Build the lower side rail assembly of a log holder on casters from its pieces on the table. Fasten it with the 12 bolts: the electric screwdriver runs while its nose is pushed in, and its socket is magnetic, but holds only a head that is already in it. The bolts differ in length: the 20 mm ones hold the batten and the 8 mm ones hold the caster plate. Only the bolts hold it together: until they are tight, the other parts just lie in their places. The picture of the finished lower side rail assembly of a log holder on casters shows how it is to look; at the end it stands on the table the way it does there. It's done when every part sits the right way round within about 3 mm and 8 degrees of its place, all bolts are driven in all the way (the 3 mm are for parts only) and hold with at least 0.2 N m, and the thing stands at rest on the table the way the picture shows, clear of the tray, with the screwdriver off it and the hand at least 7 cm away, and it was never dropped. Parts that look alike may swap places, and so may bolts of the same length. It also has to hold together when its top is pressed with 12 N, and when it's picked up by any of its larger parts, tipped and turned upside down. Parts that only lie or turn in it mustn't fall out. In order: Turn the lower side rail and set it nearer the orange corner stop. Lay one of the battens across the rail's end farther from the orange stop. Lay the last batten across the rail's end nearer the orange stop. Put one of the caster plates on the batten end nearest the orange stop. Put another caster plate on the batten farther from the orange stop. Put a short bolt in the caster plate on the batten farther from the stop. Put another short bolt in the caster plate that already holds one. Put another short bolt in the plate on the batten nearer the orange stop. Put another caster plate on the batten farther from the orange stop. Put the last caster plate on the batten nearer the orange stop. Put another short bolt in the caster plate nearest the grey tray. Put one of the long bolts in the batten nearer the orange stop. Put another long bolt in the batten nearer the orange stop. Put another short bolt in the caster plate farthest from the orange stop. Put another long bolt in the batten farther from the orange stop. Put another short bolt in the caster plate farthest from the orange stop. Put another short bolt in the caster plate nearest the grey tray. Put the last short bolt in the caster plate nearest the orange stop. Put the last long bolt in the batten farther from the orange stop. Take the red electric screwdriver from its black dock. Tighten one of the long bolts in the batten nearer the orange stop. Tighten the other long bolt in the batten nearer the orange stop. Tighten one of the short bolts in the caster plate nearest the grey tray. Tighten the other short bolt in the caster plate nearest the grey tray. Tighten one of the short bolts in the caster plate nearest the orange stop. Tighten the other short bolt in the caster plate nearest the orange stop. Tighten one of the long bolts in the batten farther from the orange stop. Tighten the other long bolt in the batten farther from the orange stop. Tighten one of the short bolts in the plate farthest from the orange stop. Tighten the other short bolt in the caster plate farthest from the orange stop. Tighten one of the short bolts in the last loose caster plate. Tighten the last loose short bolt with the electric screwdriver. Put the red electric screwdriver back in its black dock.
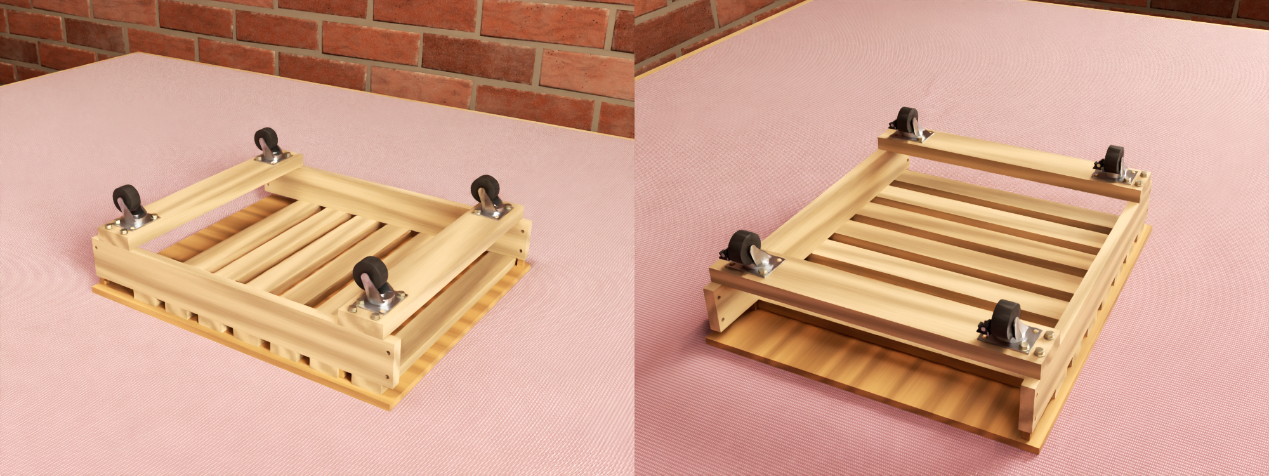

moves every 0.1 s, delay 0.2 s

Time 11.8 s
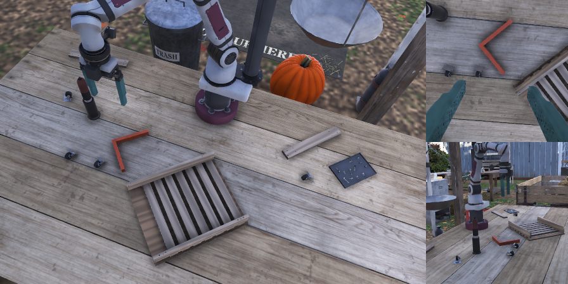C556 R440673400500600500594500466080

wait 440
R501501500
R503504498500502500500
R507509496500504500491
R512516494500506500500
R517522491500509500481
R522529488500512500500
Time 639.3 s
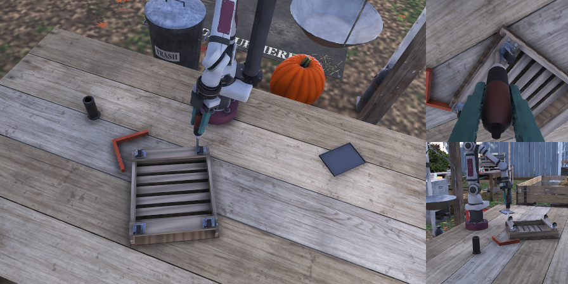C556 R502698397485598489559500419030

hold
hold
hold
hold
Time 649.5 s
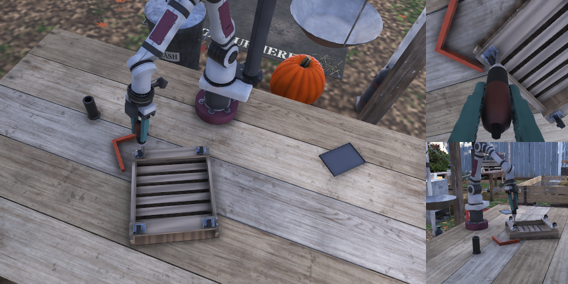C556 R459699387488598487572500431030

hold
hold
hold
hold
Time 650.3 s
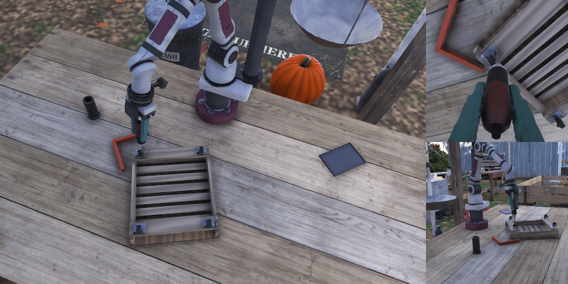C556 R459699387488598487572500431030

hold
hold
hold
hold
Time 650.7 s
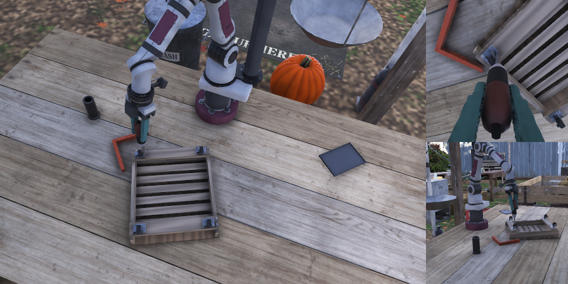C556 R459699387488598487572500431030

hold
hold
hold
hold
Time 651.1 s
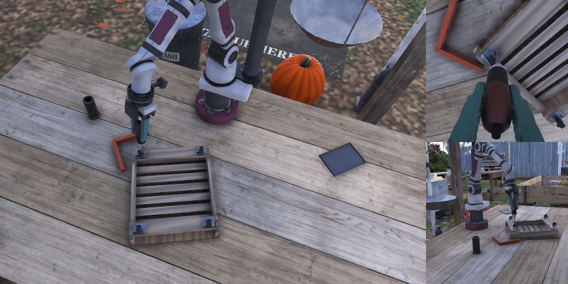C556 R459699387488598487572500431030

R501501500
R501499500
R500498500
R500494500
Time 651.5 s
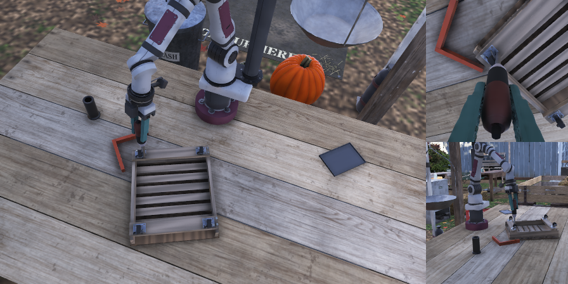C556 R459698387487598487572500431030

R500488500
R500483500
R500483500
R500486500
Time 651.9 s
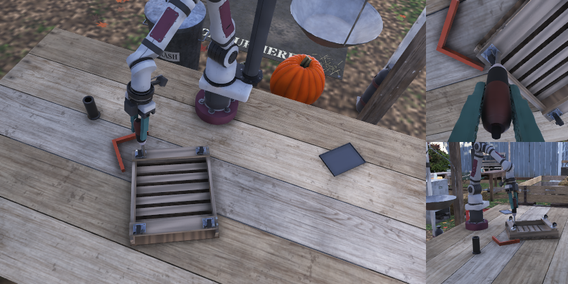C556 R459695387488598487572500431030

R500489500
R499492501
R497495502500501500500
R494497504500504500500
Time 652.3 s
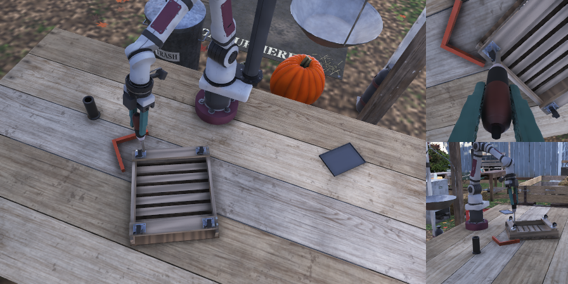C556 R459689387488598487572500431030

R491499506500507501500
R489500507500508501500
R488500507500508500500
R490500506500507500500
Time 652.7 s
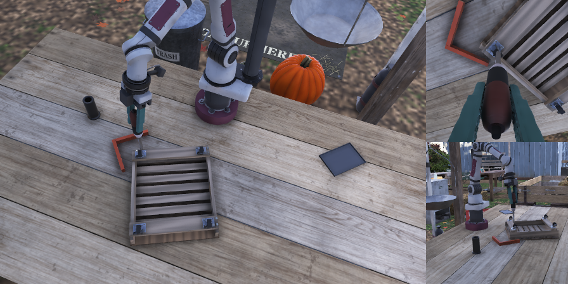C556 R457688388487598488568500427030

R493500505500506500500
R496499502
hold
hold
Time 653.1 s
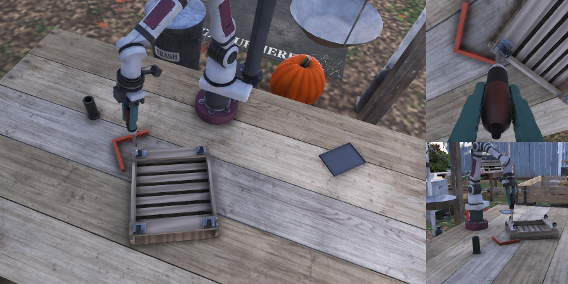C556 R452688391486598489560500420030

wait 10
R500500501
R500504501
R501509501
R501511501
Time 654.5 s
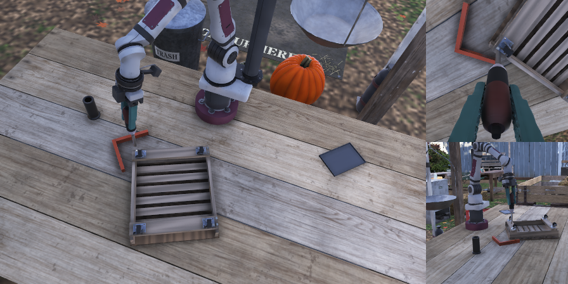C556 R452688391485598489560500420030

R500511500
R500510500
R500508500
R500505501
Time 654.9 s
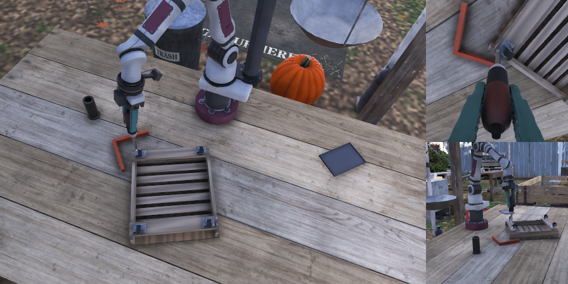C556 R452693391485598489560500420030

R500503501
R500502500
R500502500
R499502499
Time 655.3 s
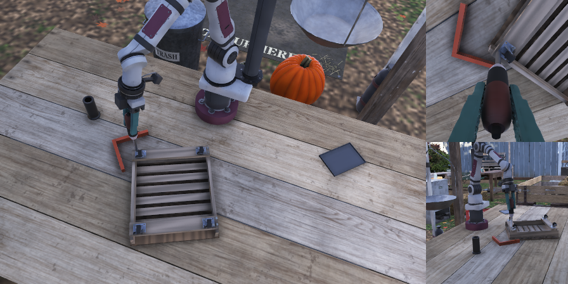C556 R452696391485598489560500420030

R498501497
hold
R499499499
R500498499
